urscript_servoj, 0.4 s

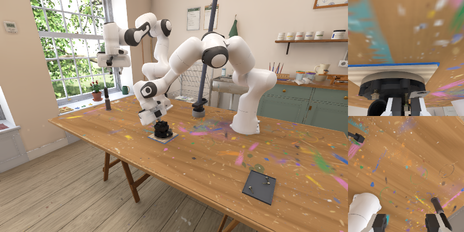R joints 14 -33 -17 147 -10 66 -32, 432 -397 1111, 0 0 -100, 58 -82 0, 47. L joints 23 50 39 98 -43 78 -189, 403 -79 812, -4 52 -85, -100 2 5, 11. Camera 1137 532 1252, -77 -52 -37, -56 83 0
servoj([0.2411, -0.5845, -0.3054, 2.5633, -0.1806, 1.1459, -0.5541]) # right
rq_move(106) # right
servoj([0.4086, 0.8647, 0.6797, 1.7164, -0.7543, 1.3692, -3.3010]) # left
rq_move(221) # left

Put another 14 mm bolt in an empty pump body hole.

servoj([0.4180, 0.8766, 0.6714, 1.7096, -0.7599, 1.3665, -3.2861]) # left
rq_move(255) # left
